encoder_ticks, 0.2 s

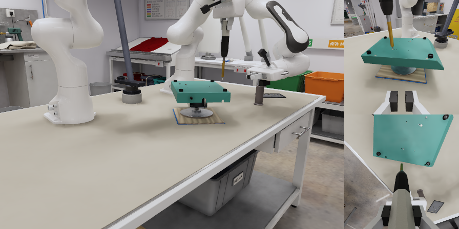R joints -16 20 71 103 -20 70 4, 473 83 369, 1 2 -100, -83 55 0, 28. L joints 2 36 -7 108 54 104 24, 533 220 163, -55 -81 -20, -82 57 -4, 10. Camera 1067 -962 345, -61 74 -28, 77 64 2
1862,2272,2856,3220,1826,2841,2090,28,2070,2461,1972,3271,2663,3230,2322,10

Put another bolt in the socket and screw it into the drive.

1724,2170,2945,3303,1921,2805,2027,0,2066,2429,1947,3289,2615,3196,2296,10
